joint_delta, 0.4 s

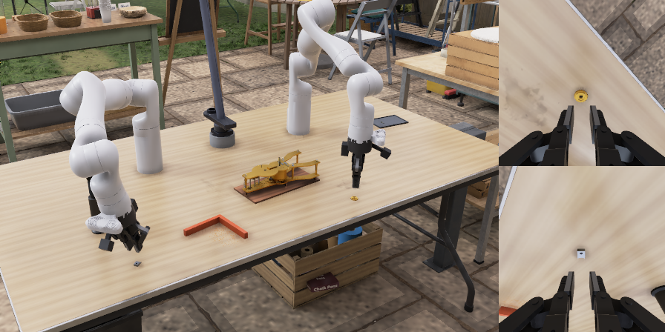R joints -42 73 -48 38 34 96 144, 590 -590 73, -22 27 -94, -77 -64 0, 19. L joints 30 53 24 72 -22 61 -48, 623 141 74, 0 0 -100, 70 -71 0, 20. Camera 1775 -952 876, -77 47 -44, 52 85 -1

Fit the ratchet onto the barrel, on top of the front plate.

R500500500501500500500500 L499505498504498490502500
